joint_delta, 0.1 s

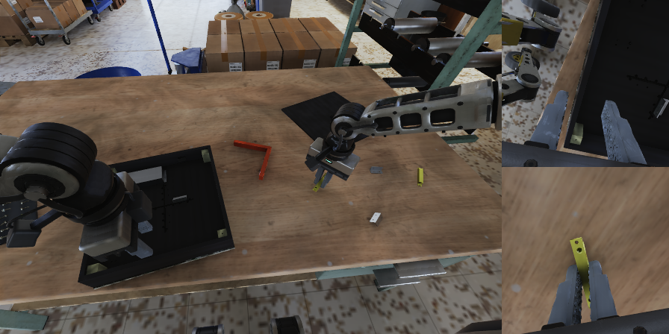R joints 93 44 -124 95 -90 57 -85, 447 -237 802, 0 2 -100, 70 71 2, 9. L joints 79 57 -90 140 -101 86 6, 277 167 913, 0 -5 -100, 98 21 -2, 36. Torso joints 412. Base. Head -5 50. Camera 117 -7 1281, 64 -6 -77, -10 -100 0

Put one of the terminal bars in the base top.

R531565546534576514447491 L499564561483589421466507 B500500500 E500500
